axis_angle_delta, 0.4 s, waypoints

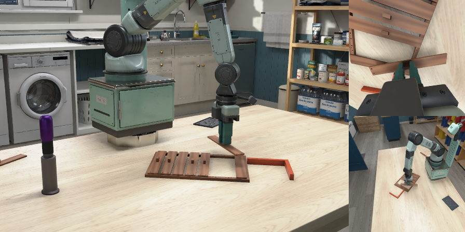R 373 125 832, 0 0 -100, -95 30 0, 17. Camera 1345 -840 1243, -77 59 -24, 61 79 1

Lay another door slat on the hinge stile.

position: 3.2 -6.6 -1.6; rotation: -0.02 -0.01 -1.00 23.5; gripper: 1.1
